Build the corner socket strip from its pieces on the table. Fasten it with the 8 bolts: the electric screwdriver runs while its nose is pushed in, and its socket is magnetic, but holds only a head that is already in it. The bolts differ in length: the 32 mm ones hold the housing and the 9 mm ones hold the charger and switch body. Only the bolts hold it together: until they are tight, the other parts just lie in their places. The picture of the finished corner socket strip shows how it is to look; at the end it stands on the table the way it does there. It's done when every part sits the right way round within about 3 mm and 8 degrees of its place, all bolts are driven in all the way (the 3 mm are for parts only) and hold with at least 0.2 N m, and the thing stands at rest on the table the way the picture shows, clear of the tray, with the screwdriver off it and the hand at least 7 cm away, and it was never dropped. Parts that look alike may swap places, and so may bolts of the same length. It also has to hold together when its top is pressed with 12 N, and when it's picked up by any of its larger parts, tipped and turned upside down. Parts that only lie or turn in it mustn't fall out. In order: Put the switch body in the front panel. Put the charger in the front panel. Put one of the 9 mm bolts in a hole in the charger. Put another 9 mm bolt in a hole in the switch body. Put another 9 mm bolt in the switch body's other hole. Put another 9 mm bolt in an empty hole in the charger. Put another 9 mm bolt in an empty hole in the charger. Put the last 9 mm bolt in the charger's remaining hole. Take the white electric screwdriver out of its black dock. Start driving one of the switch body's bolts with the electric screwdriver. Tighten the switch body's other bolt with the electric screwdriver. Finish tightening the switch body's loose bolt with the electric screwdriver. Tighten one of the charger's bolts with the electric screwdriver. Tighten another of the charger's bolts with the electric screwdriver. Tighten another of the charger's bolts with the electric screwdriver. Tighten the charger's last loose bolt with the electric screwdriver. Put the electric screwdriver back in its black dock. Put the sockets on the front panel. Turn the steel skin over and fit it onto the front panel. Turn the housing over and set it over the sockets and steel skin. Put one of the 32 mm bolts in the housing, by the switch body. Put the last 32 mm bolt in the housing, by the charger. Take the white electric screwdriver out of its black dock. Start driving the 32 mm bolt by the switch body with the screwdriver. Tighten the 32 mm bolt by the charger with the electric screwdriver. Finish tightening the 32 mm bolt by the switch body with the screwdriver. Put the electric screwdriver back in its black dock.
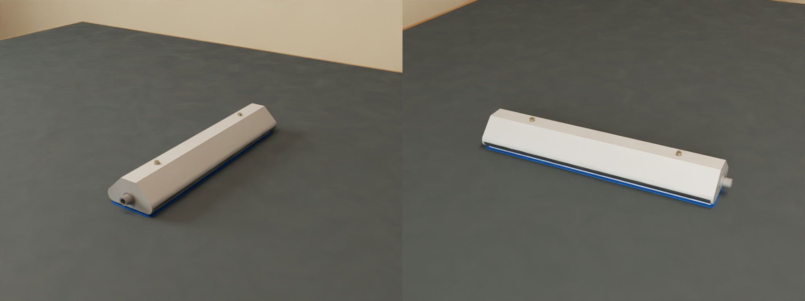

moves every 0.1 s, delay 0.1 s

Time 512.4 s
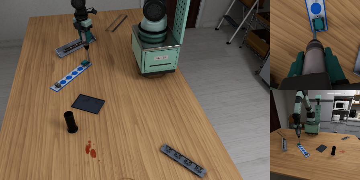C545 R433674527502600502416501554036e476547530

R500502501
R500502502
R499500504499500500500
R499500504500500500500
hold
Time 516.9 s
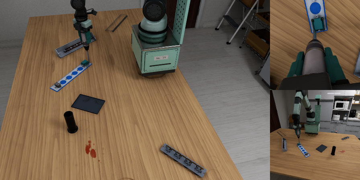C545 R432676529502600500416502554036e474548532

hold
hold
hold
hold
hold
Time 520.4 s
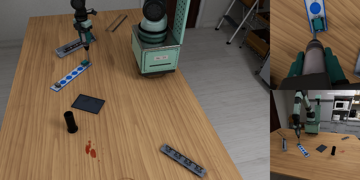C545 R432676529502600500416502554036e474548532

hold
hold
hold
hold
hold
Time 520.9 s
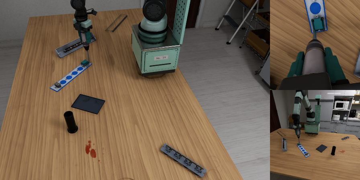C545 R432676529502600500416502554036e474548532

hold
hold
hold
hold
hold
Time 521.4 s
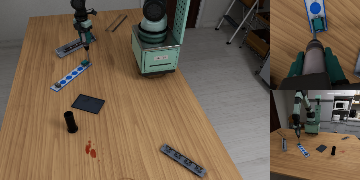C545 R432676529502600500416502554036e474548532

hold
hold
hold
hold
hold
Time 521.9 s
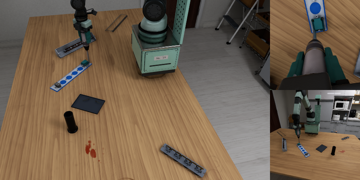C545 R432676529502600500416502554036e474548532

hold
hold
hold
hold
hold
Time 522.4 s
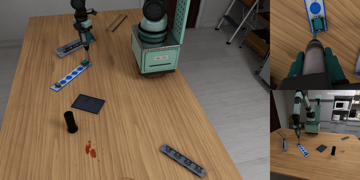C545 R432676529502600500416502554036e474548532

hold
hold
hold
hold
hold
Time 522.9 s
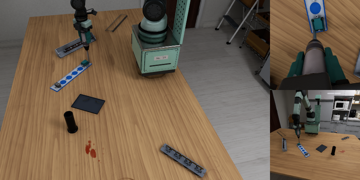C545 R432676529502600500416502554036e474548532

hold
hold
hold
hold
hold
hold
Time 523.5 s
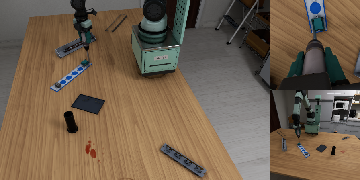C545 R432676529502600500416502554036e474548532

hold
hold
hold
hold
hold
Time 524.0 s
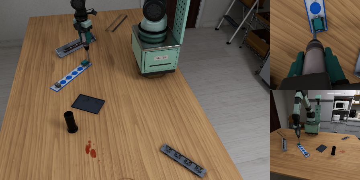C545 R432676529502600500416502554036e474548532

hold
R499501502499500500500
R498501505497500498500
R495502511493500497500
R494503516489500495500
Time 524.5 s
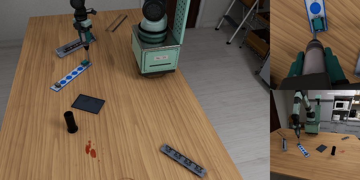C545 R432676530504600498416504554036e474549534

R492503519487500495500
R492503520487500495500
R493504519487500495500
R494504517488500495500
R494504514490500496500
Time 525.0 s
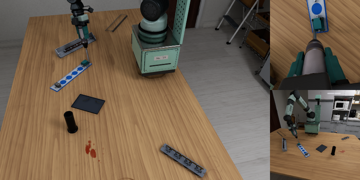C545 R428677539513595473418526550036e471557556

R495503511492500497500
R497500506496500498500
R499497502
R500493499
R501490499
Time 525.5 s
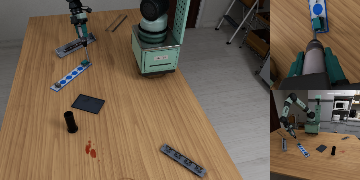C545 R426678543518590461419536546036e469564564

R500485500
R499483499501500501500
R497484493505500502500
R496488485509500504500
R494490479512500505500
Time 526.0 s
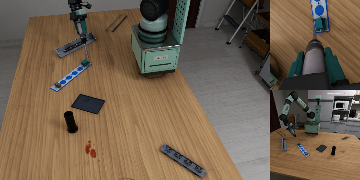C545 R426672542517592464419534548036e472558561

R493493478514501506500
R493495477515501506500
R495498478514500506500
R495497482512500506500
R496496486510500505500
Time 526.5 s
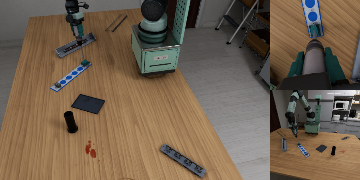C545 R423669530507599489417512554036e473550541

R497497489507500503500
R499499493504500502500
R500499496502500501500
hold
hold
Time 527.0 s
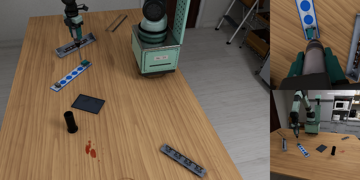C545 R421668525501600501416500555036e474548532

hold
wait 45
R500503500
R500511499501500501500
R500516497502500501500
R500512497
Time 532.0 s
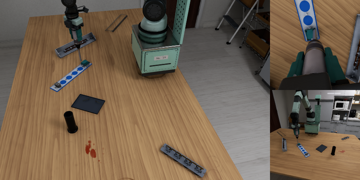C545 R421672525500600502416499555036e473549531

R500503499
hold
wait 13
R500500500
R500502500
R500503500
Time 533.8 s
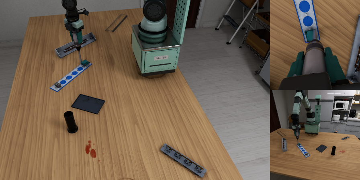C545 R421674524500600502416499555036e470551530

R500504500
R500506500
R500506500
hold
hold
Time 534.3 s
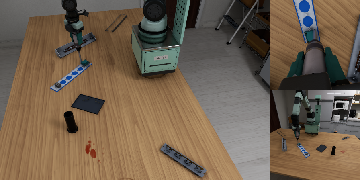C545 R421676524500600502416499555036e469551530

hold
hold
hold
hold
hold
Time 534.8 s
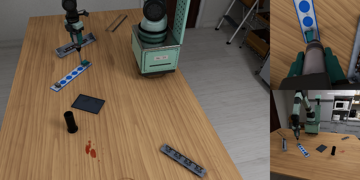C545 R421676524500600502416499555036e469551530

hold
hold
hold
hold
hold
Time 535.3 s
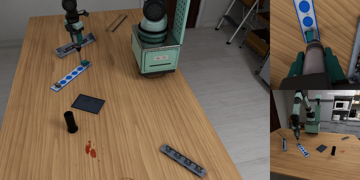C545 R421676524500600502416499555036e469551530

hold
hold
hold
hold
hold
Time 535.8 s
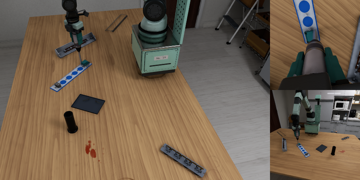C545 R421676524500600502416499555036e469552530

hold
hold
hold
hold
hold
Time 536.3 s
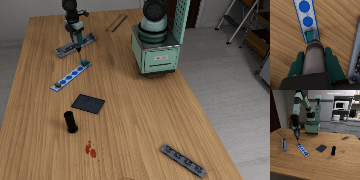C545 R421676524500600502416499555036e469552530

hold
hold
hold
hold
R500503501
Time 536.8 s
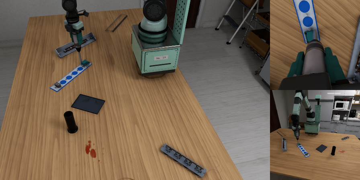C545 R421676524500600502416499555036e469552530

R500504501
hold
R500503500
hold
R500504500
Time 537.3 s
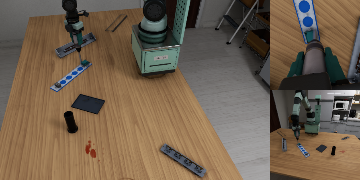C545 R421676525501600502416499555036e469552530

hold
hold
hold
hold
hold
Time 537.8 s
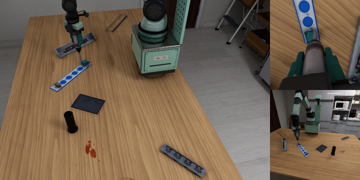C545 R421677524501600502416499555036e469552530

hold
hold
hold
hold
hold
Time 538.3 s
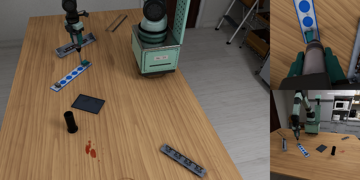C545 R421677525501600502416499554037e469552530

hold
hold
hold
hold
hold
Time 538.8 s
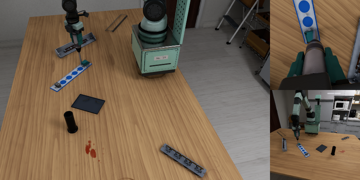C545 R421677524501600502416499555037e469552530

hold
hold
hold
hold
hold
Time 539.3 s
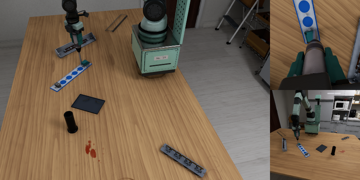C545 R421677524501600502416499555037e469552530

hold
hold
hold
hold
hold
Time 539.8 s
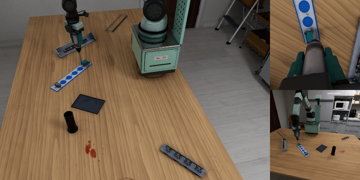C545 R421677524501600502416499555037e469552530

hold
hold
hold
hold
hold
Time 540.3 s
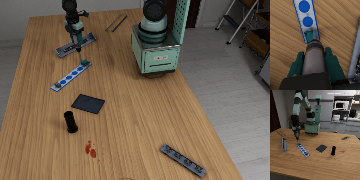C545 R421677524501600502416499555037e469552530

hold
hold
hold
hold
hold
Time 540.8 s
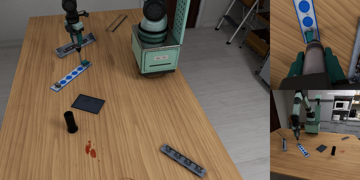C545 R421677524501600502416499555037e469552530

hold
hold
hold
hold
hold
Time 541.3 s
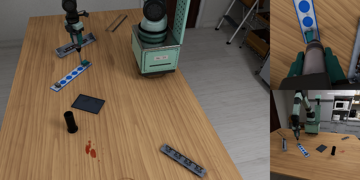C545 R421677524501600502416499555037e469552530

hold
hold
hold
hold
hold
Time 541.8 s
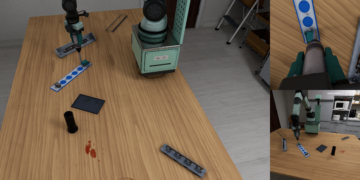C545 R421677524501600502416499555037e469552530

hold
hold
hold
hold
R500502500
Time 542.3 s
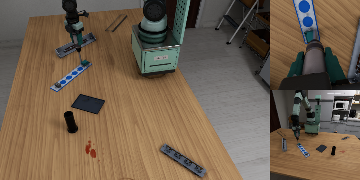C545 R421677524501600502416499555037e469552530

R499500501499500500500
R497499504497500498500
R492500509494500495500
R489502513491500492500
R487503515490500491500
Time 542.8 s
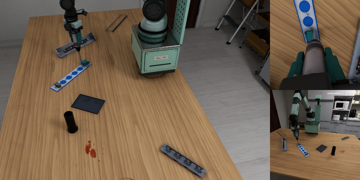C545 R419676526505600497416506554037e467554535

R486503515489500490500
R487504515489500490500
R489504514490500491500
R491504512491500492500
R493503509493500494500
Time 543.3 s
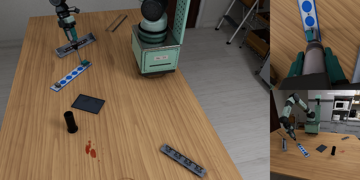C545 R413678534523594477420532550037e459567551

R496501506496500496500
R499497502
R500492500
R500489500
R499486499
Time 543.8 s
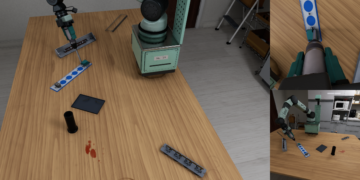C545 R411677537529591471422540548037e457572554

R501484497501500501500
R506485493504500504500
R512488488507500506500
R516491483509500508500
R519493480510500510500
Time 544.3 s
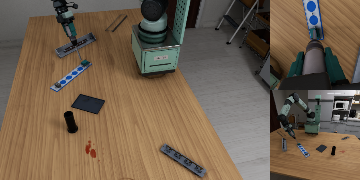C545 R413671533524594476420533550037e462563550

R522495480511500510500
R523496482511500509500
R521498484509500508500
R517498487507500507500
R512498492506500505500
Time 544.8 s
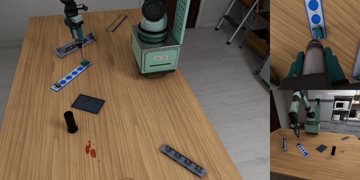C545 R424669523507600495416509554036e473549535

R507498495504500503500
R504498497
R501498499
hold
hold
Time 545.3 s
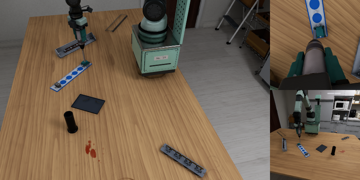C545 R428668521502600501416501555036e477546530

hold
hold
hold
hold
hold
hold
R500499500500500501500
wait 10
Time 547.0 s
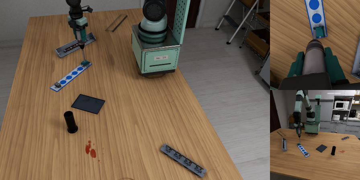C545 R428669521501600501416500555036e477546530

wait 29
R498500501499500498500
R495502502498500495500
R491504504496500492500
R488505506494500490500
R487505508493500489500
R488505507494500490500
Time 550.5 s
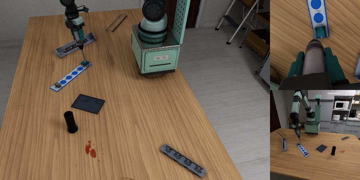C545 R424670523512599495417513554036e471551535

R491507506495500492500
R495509504497500495500
R498506501
hold
R500499500
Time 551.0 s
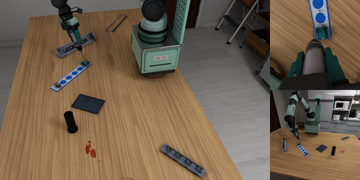C545 R421674525524596488419527553036e463559541

hold
hold
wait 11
R499499500
R498499499501500499500
R498499498
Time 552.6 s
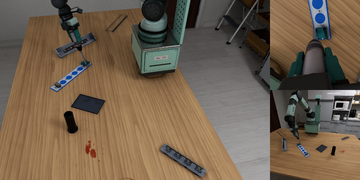C545 R421674525524596488419527553036e463559541

hold
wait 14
R500500500
R500501501499500500500
R503502500500500502500
R507500497502500505500
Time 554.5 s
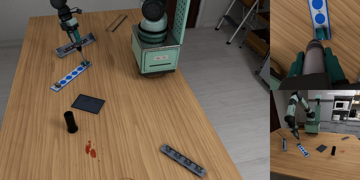C545 R420675525525596488419527553036e462560540

R511497494504500508500
R515496492506500511500
R517496491507500512500
R515497491507500511500
R511497493505500507500
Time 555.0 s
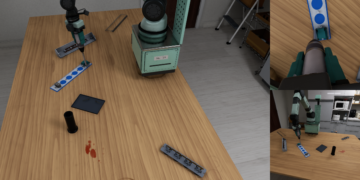C545 R426674522509600497416509554036e470551533

R505496496502500503500
R501494499
R499489500
R498486500
R498486502500500501500
